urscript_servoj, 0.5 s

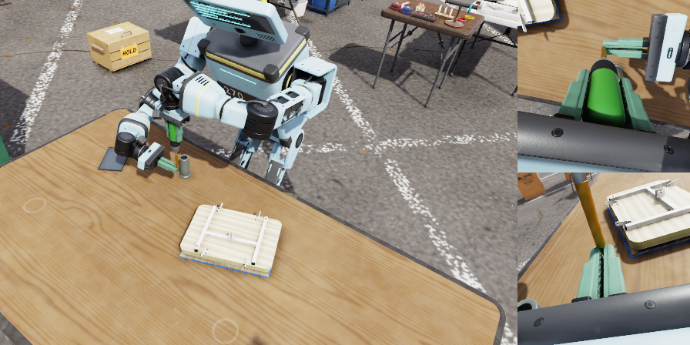R joints 58 27 -39 85 115 -76 101, 462 -44 129, -27 94 -22, 96 27 -1, 3. L joints 120 7 -83 88 96 -98 83, 460 -34 279, 0 1 -100, 2 -100 -1, 33. Torso joints 428. Base. Camera 1232 803 1094, -64 -40 -65, -58 81 7
servoj([1.0113, 0.4647, -0.6838, 1.4778, 2.0092, -1.3344, 1.7603]) # right
rq_move(248) # right
servoj([2.0978, 0.1162, -1.4410, 1.5410, 1.6682, -1.7183, 1.4525]) # left
rq_move(179) # left
set_torso([0.428])
set_base([0.000, 0.000, 0.0000])

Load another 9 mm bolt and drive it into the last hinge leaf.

servoj([0.9580, 0.4065, -0.6261, 1.3828, 2.1234, -1.3803, 1.6410]) # right
rq_move(241) # right
servoj([2.0900, 0.1214, -1.4423, 1.5481, 1.6657, -1.7116, 1.4535]) # left
rq_move(202) # left
